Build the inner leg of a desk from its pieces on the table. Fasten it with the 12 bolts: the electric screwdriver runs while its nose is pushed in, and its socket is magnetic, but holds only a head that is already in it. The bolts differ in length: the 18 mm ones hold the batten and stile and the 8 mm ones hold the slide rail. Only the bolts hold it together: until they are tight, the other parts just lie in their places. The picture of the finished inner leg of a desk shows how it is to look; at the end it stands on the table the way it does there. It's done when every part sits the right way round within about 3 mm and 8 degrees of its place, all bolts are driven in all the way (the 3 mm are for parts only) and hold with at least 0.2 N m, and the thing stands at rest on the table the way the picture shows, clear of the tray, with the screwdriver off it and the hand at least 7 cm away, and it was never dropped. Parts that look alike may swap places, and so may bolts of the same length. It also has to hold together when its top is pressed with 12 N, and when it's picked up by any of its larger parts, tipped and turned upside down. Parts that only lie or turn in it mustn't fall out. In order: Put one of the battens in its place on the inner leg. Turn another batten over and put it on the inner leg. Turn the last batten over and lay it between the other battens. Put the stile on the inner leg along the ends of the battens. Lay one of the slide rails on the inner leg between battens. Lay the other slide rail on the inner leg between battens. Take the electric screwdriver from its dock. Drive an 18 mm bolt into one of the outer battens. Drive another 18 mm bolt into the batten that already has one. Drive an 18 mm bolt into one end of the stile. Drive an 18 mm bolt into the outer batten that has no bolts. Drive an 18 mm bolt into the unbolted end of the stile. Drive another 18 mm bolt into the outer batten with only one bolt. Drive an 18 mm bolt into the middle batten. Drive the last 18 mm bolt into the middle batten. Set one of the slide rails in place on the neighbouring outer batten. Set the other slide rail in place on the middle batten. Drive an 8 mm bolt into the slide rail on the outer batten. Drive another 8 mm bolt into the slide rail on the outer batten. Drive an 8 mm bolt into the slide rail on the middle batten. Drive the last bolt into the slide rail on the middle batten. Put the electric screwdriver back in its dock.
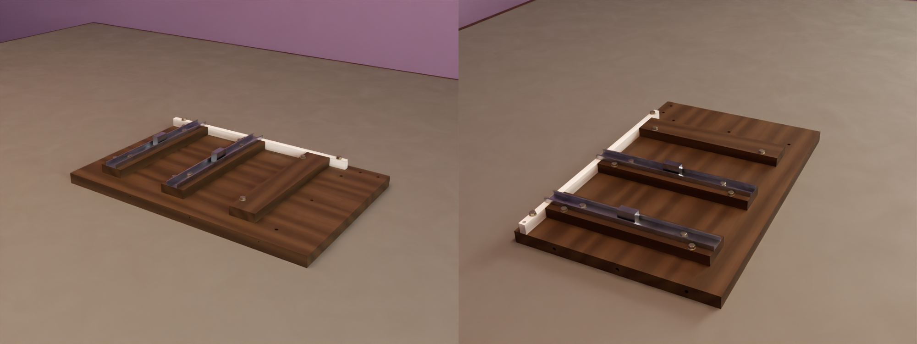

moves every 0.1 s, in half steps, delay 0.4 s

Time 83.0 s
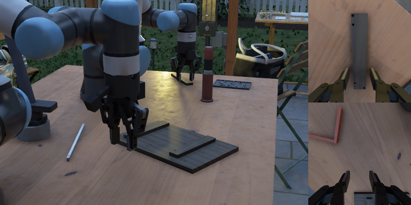C517 R487601503500600500428500569046 L537632749499600500594501533048

hold
hold
hold
L500500500500500500467
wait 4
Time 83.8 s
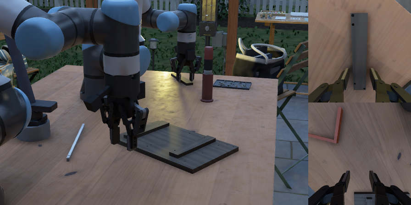C517 R487601503500600500428500569046 L537632749499600500594500533048

hold
hold
hold
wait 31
R503500501500500500514 L500500500
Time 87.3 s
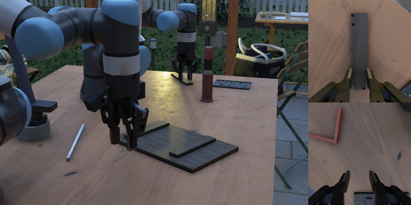C517 R487601503500600500428500569046 L537632749499600500594500533029

R506500504501498497500 L500496500
R514498513502496495500 L500484500
R529494531503496488500 L501466502
R544490546507494480500 L500450500
R556486561509490475500 L501438497500498500500
R561482567509488470500 L497434488499494503500
R563482571510488467500 L487438475497484508500
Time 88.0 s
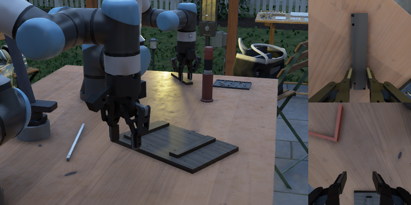C517 R489601505502600501427501568060 L537631749500600500594500533029

R566482574511488465500 L477448457495472513500
R568482573509488466500 L466462441495460519500
R571480574509488466500 L457468425497448523500
R571480574509488466500 L450474415498444527500
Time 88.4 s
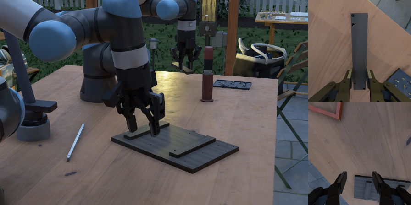C517 R500598517518598506423510563060 L537618748499600500594500535029

R572482576507488465500 L449476406499442529500
R569480575506488463500 L451478406500442530500
R561480572508490462500 L452476408503442532500
R547480569507490460500 L451476410505442533500
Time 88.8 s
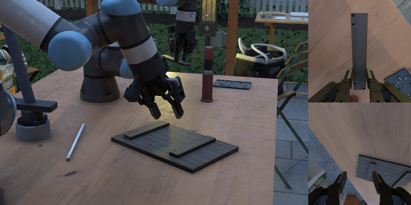C517 R514594533540591515422525558060 L530609736488599497579511560029

R526478567505488456500 L450474408510442533500
R492472562505488450500 L449474406512446534500
R462466558505488441500 L452474403513446536500
R440460552504488437500 L464474406516446537500
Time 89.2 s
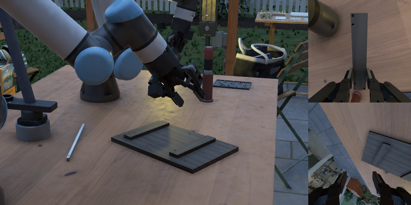C517 R529590549560577522426542553060 L519604716471595490543522587029

R430460550501490436500 L480472407518446538500
R431462547502494438500 L498472405522446541500
R445468543502496445500 L513474403527446543500
R473476538502496458500 L523474405530448546500
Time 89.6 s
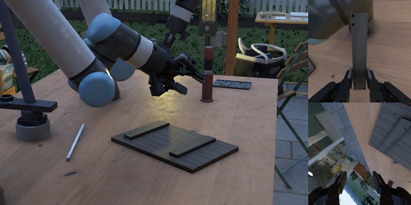C517 R528583563580551530441565548060 L509598695455588485499517599029

R501484532501498471500 L527476406530450546500
R522492525502500484500 L529476405533452547500
R528498514501500493500 L529476405537454545500
R521500508 L528476403539456546500
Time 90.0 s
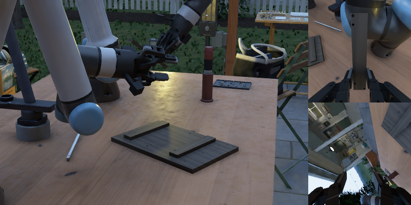C517 R513575573593513535471584546060 L508592675439576479459492591029

R511500504 L529476400542460547500
L530476398544464551500
L532476397545466550500
R500500500 L532476397548470551500
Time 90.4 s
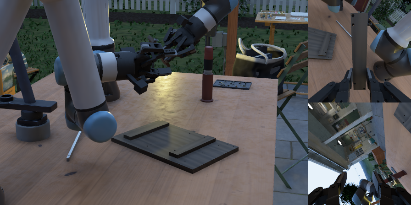C517 R516573578594501535482587547060 L514586654424560474440453565029

L528476399548474551500
L527476399549476553500
L526478404551480552500
L529478405551484552500
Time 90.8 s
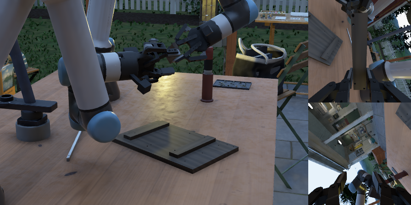C517 R517573579594501535482587547060 L520580633414542470450418528029

L529478409547488549500
L527480421543492545500
L519486442532494534500
L512492462518496523500
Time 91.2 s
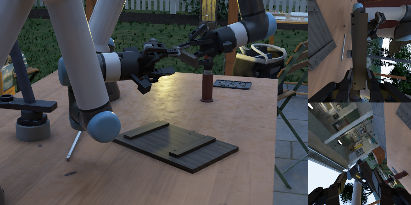C517 R517573579594501535482587547060 L526574612408521467482402487029

L507498480509498511500
hold
hold
L500500500
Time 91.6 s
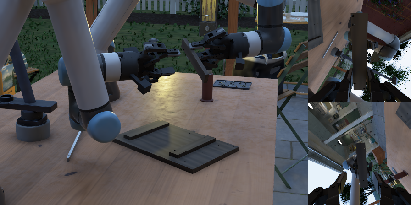C517 R517573579594501535482587547060 L532569596406504466512411457029

hold
hold
hold
hold
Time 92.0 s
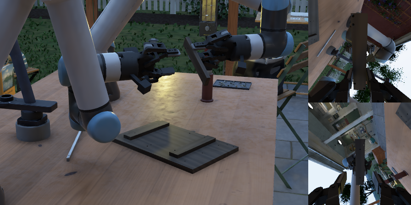C517 R517573579593501535482587547060 L532569593406500465517413453029

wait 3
R505500502
R511502504
R523502508
R534500514
R538500517
R534502514
R529502512
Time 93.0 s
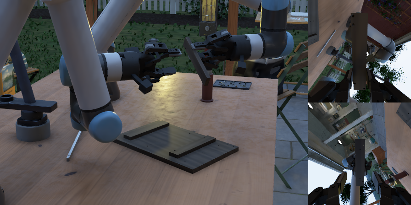C517 R519573579593501536482587547060 L532569593406500465517413453029

R526498511
R520500507
R512502503
hold
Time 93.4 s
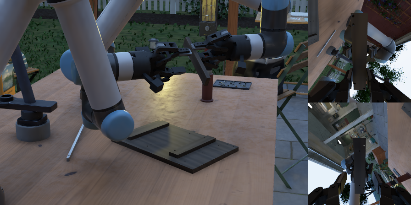C517 R526573582593501535482587547060 L532569593406500465517413453029

hold
R500500500500500500460
R500500500500500500460
R500500500500500500460
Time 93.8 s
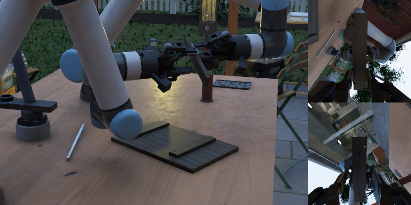C517 R531574584593501536482587547060 L532569593406500465517413453029

R500500500500500500481
hold
hold
hold
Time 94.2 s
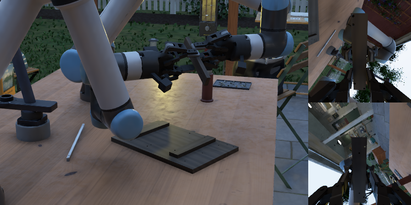C517 R531574584593501536482587547033 L532569593406500465517413453029

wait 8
L500500500500500500526
hold
hold
hold
hold
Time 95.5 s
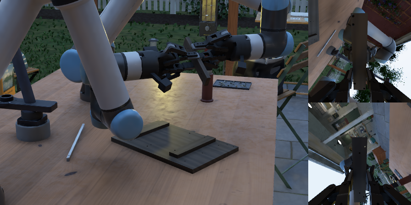C517 R531573584593500536482587547029 L532569593406500465517413453029

hold
hold
hold
hold
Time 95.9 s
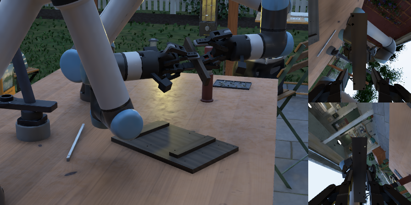C517 R531574584593501536482587547029 L532569593406500465517413453055

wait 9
R499500498 L505500502
R497500497 L513498505
R489500496 L532498513
R482504494501500502500 L547500519
R478512494500500511500 L559502525500500500500
R482520494501500522500 L559506531503500492500
R489534496500502541500 L550518540508500479500
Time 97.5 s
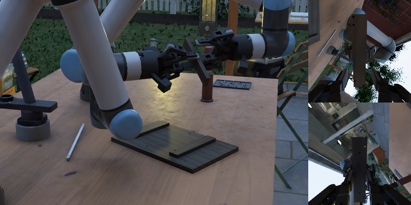C517 R530574584593501536482587547029 L534569594406501465517413453055

R496550500499504559500 L532530549513500464500
R498564501498508572500 L513540560518500446500
R499570498497512580500 L500550567524500433500
R497570499496516582500 L496554571529500425500
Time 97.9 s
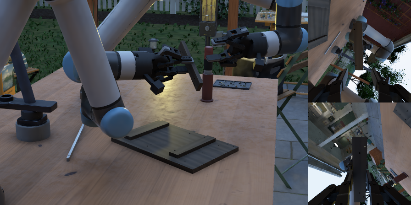C517 R526577583593511536472584547029 L547570600407506465513413452055

R496568500493518581500 L494556572530500422500
R495568498489522581500 L495554574529500420500
R497568497488524579500 L496554576531500419500
R495562498486526574500 L496552576531500419500
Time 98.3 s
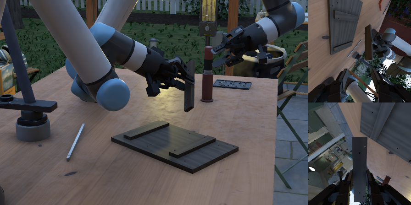C517 R527591583577557529437560550029 L550580614417546469480423440055

R493560499483524568500 L494548572528502423500
R487554495486520554500 L492540562524502433500
R481550491489514540500 L493532549520500446500
R476538491492508523500 L495520528514500466500
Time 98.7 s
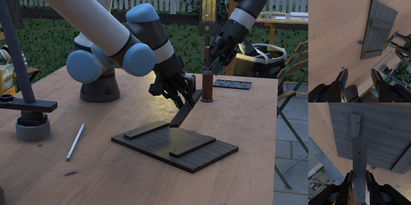C517 R526607583536592513423522560029 L549592630455587483447458426055

R475528491496504511500 L497510512507500482500
R482518494 L498504505
R492508497
R497502499
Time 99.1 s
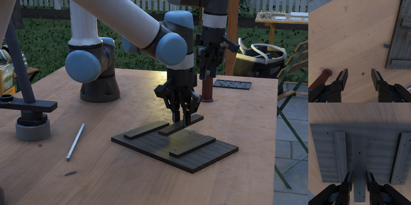C517 R523618581502600501427501569029 L548600642494600498437495423055

hold
L498500501
hold
hold
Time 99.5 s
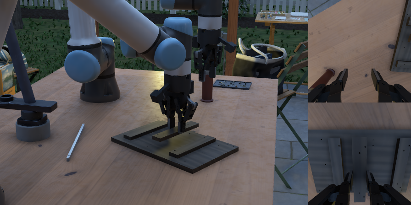C517 R520621580500600500428500569029 L548601643500600500437500423055

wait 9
R497502503
R492504508
R485510515
R480514519
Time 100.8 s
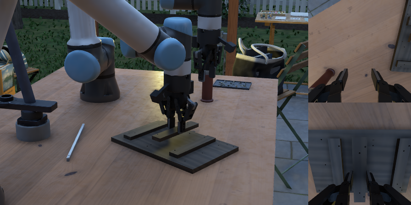C517 R520621580500600500428500569029 L548601643500600500437500423055

R482518519
R488518512
R494516507
R499510503
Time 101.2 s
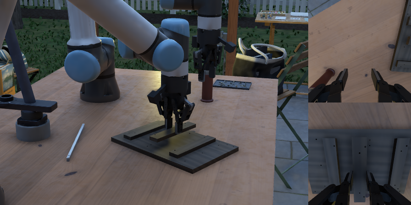C517 R518623583500600500428500569029 L548601643500600500437500423055

R500506500
hold
hold
hold
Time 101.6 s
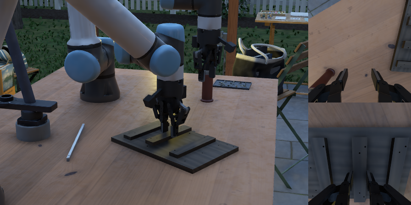C517 R515627585500600500428500569029 L548601643500600500437500423055

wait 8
R500502500
R500504500
R502506499
R502508499
R500508500
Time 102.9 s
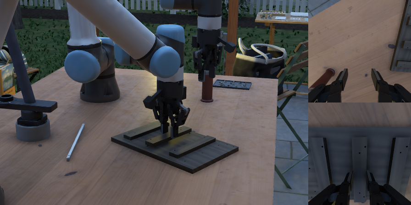C517 R515627585500600500428500569029 L548601643500600500437500423055

R500506500
hold
R500506500
hold
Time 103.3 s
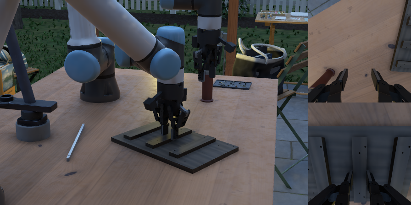C517 R515628585500600500428500569029 L548601643500600500437500423055

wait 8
R500506500500500500517
hold
hold
hold
hold
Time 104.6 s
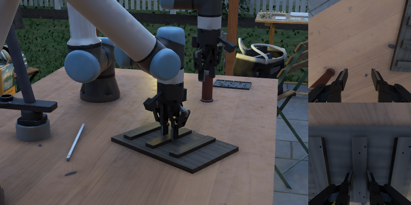C517 R515629585500600500428500569029 L548601643500600500437500423055

hold
hold
hold
hold
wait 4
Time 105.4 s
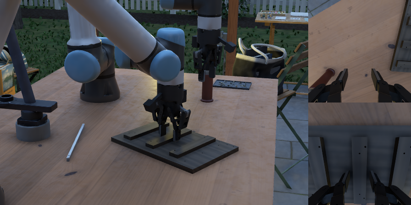C517 R515629585500600500428500569046 L548601643500600500437500423055

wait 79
R500498500
R500494500
R500482500
R499466498500498500500
R495458498500488500494
R489460500500474500500
R483468501500458500500
R476482499500438500500
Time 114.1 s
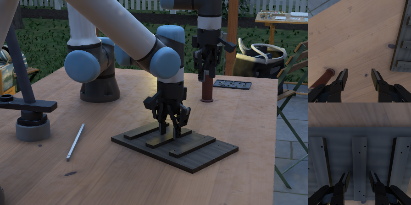C517 R515627585500600500428500569046 L548601643500600500437500423055

R470496500498424501500
R468502501498416501500
R468502501500414500500
R466504502500414500500
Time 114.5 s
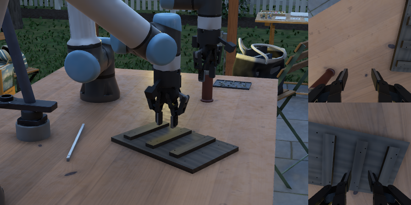C517 R513619584500600500413500549040 L548601643500600500437500423055

R466502502500412500500
R465502500500412500500
R466504502501414502500
R466504502499414503500
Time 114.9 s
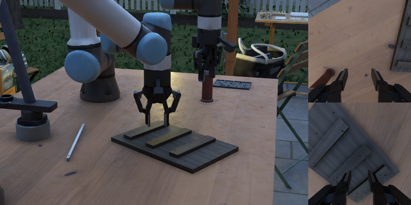C517 R505619584500600500401500488040 L548601643500600500437500423055

R465504500498412501500
R467504499500414500500
R470504500500412500500
R468502501500414500500
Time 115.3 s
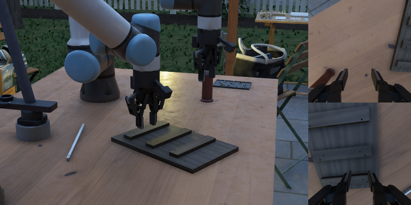C517 R498620585500600500429500429040 L548601643500600500437500423055

R467502499500414500500
R465504500500412500500
R468504501500412500500
R468504501498414501500
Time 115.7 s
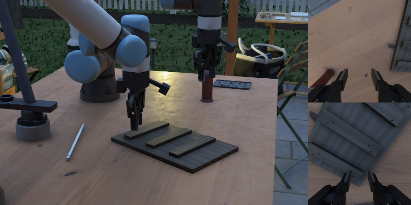C517 R491620585501600500487500401040 L548601643500600500437500423055

R466504502498414501500
R466502502500412500500
R466502502501412502500
R465504500501412502500
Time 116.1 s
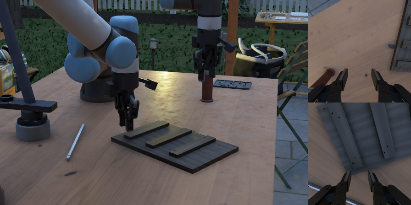C517 R483621585501600501551500414040 L548601643500600500437500423055

R467506499500414500500
R467504499500414500500
R467504499500414500500
R468504503500414500500
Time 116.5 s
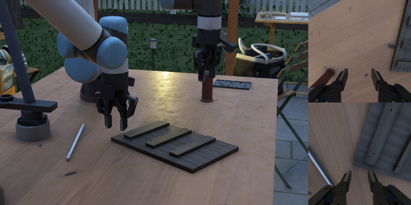C517 R476622585500600501593500464040 L548601643500600500437500423055

R468504503500414500500
R466502502500414500500
R466502502500414500500
R466504502500414500500
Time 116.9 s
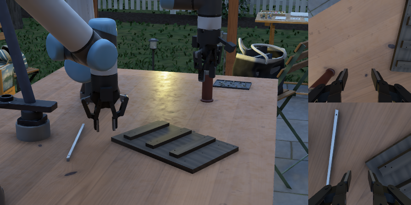C517 R468623585500600501596500529040 L548601643500600500437500423055

R470504500500422500500
R474502500500432500500
R480502500500448500500
R487502501500470500500
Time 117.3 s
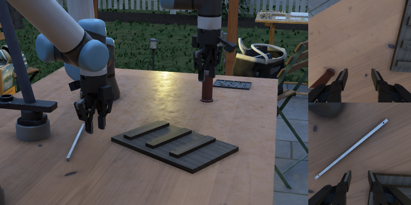C517 R461624585500600501558500581040 L548601643500600500437500423055

R494500501500486500500
R498500501
hold
hold
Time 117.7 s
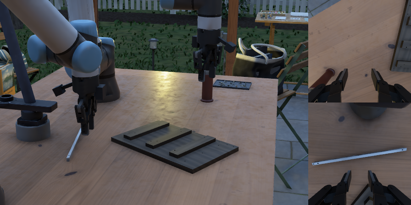C517 R456624585500600501517499599040 L548601643500600500437500423055

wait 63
R499500498500504500490
R498500496500514500500
R494502492500532500500
R488506488500554500500
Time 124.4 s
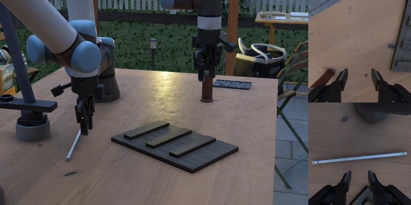C517 R455624585500600501513499599040 L548601643500600500437500423055

R485506485500570500500
R484506483500576500500
R486506482500578500500
R485506480501580502500
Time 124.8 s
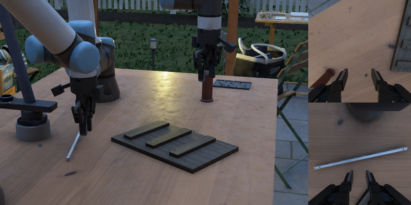C517 R455625584500600501530499595030 L548601643500600500437500423055

R484504483501580502500
R484506483498578501500
R485508485498572501500
R486510487500562500500
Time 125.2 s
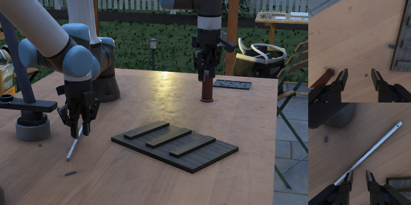C517 R451626580500600501577499563030 L548601643500600500437500423055

R492514491500544500500
R498520496500522500500
R499522498
R500516500
